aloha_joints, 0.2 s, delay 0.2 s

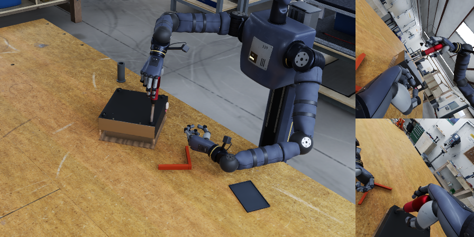R joints 92 25 -79 80 79 -64 14, 645 -29 260, 5 -1 -100, 74 67 4, 52, tips 15 13 125, 23 80 126, 6 81 125, -10 40 66, -21 40 59. L joints 26 32 -31 75 140 -64 -3, 518 95 132, -45 -88 17, -89 46 0, 3, tips 18 -34 106, 18 -60 108, 6 -43 74, -10 -40 66, -21 -39 60. Torso joints 632. Base. Camera 1475 1273 1152, -49 -67 -55, -83 56 6
[0.460, 0.552, -0.550, 1.304, 2.443, -1.111, -0.048, 0.03, 0.018, -0.034, 0.106, 0.018, -0.060, 0.108, 0.006, -0.043, 0.074, -0.010, -0.040, 0.066, -0.021, -0.039, 0.060, 1.607, 0.437, -1.380, 1.397, 1.374, -1.121, 0.244, 0.54, 0.015, 0.013, 0.125, 0.023, 0.080, 0.126, 0.006, 0.081, 0.125, -0.010, 0.040, 0.066, -0.021, 0.040, 0.059, 0.632, 0.000, 0.000, 0.000]

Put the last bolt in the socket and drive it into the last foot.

[0.458, 0.547, -0.550, 1.292, 2.443, -1.118, -0.058, 0.03, 0.018, -0.034, 0.106, 0.018, -0.060, 0.108, 0.006, -0.043, 0.074, -0.010, -0.040, 0.066, -0.021, -0.039, 0.059, 1.632, 0.430, -1.435, 1.476, 1.199, -1.182, 0.670, 0.54, 0.015, 0.014, 0.125, 0.023, 0.080, 0.126, 0.006, 0.080, 0.125, -0.010, 0.040, 0.065, -0.021, 0.039, 0.059, 0.636, 0.000, 0.000, 0.000]
